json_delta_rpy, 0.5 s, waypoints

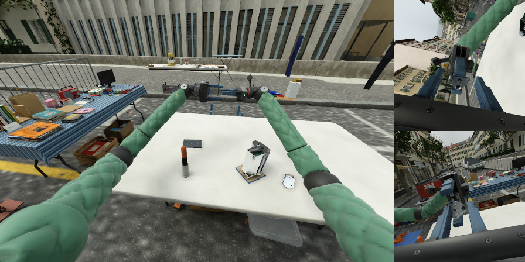R 932 -38 430, 0 100 0, 100 0 -5, 30. L 919 -17 431, 1 -100 0, 0 0 -100, 61. Base. Camera 155 12 677, 82 12 -56, 14 -99 0

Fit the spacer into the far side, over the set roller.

{"right": {"position": {"x": -3.4, "y": -1.8, "z": -2.1}, "rotation": {"roll": -2.0, "pitch": -0.7, "yaw": 0.0}, "grip": 0.00}, "left": {"position": {"x": -1.1, "y": 73.2, "z": 0.3}, "rotation": {"roll": 0.0, "pitch": 0.0, "yaw": -0.1}}, "base": {"forward": 0.0, "left": -0.1, "turn_left": 0.0}}
